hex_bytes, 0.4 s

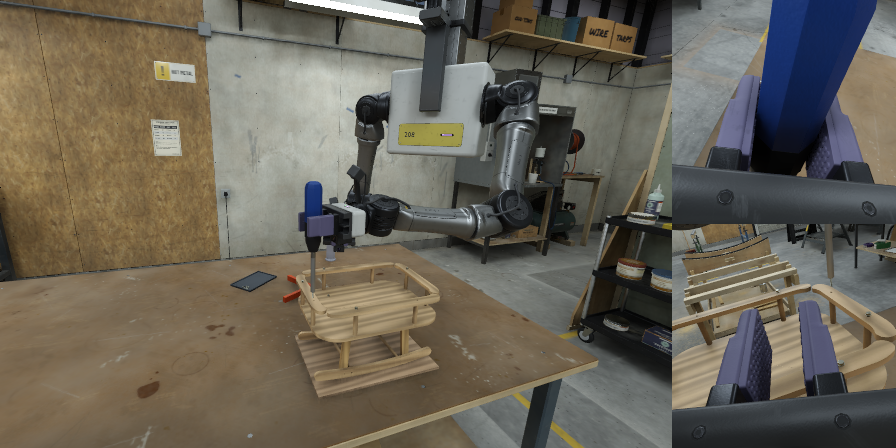R 17 257 827, 0 -17 -99, -100 0 0, 22. L -49 157 598, -87 1 -49, -49 0 87, 32. Base. Camera 519, 1 25 97, 100 -3 0

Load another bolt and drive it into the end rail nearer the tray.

800800800800800800C467F58127F4800800800C9A800800800
